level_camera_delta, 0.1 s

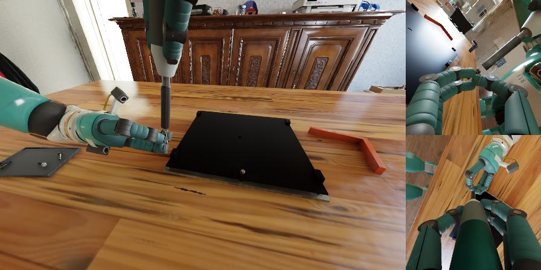R -39 1 189, -17 98 5, -37 -11 92, 24, tips 0 -22 145, 12 19 146, -12 19 147. L -57 134 190, 97 3 -23, -13 -73 -67, 0, tips 0 6 129, 12 -5 130, -12 -3 130. Base. Camera 1002, 0 54 84, 100 0 0

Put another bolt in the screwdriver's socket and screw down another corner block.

R507500498509461505485t500524489i500482493m500484494 L500500500t500499500i500503497m500501499 B500500500
